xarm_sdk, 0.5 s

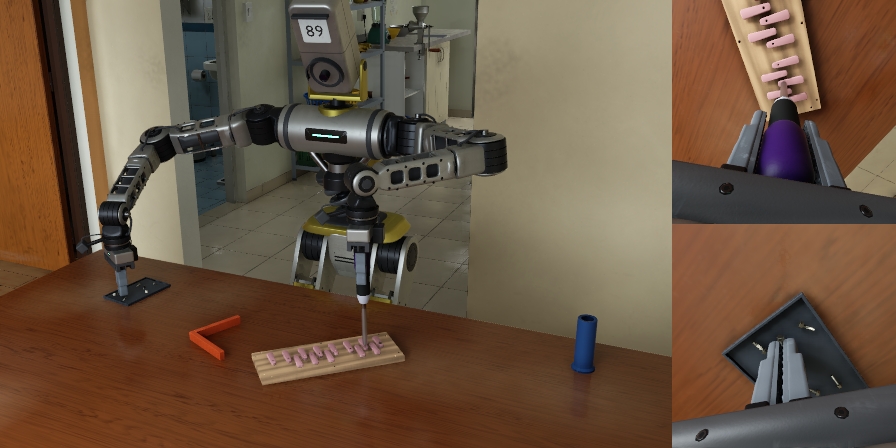R 431 -436 22, 0 0 -100, -53 -85 0, 2. L 449 257 189, -1 0 -100, -97 -26 1, 34. Base. Camera 1817 891 829, -84 -43 -33, -45 89 -2
right.set_servo_cartesian([431.2, -435.7, 21.6, -179.9, 0.0, -32.2])
right.set_gripper_position(15)
left.set_servo_cartesian([448.6, 256.5, 189.3, 179.7, 0.4, -75.0])
left.set_gripper_position(265)
base.move(0.0, 0.0, 0.0)

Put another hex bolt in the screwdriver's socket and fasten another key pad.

right.set_servo_cartesian([451.5, -366.6, 53.8, -172.7, 1.7, -16.1])
right.set_gripper_position(28)
left.set_servo_cartesian([448.2, 256.9, 180.8, 179.8, 0.3, -75.0])
left.set_gripper_position(185)
base.move(-0.2, 0.0, 0.0)
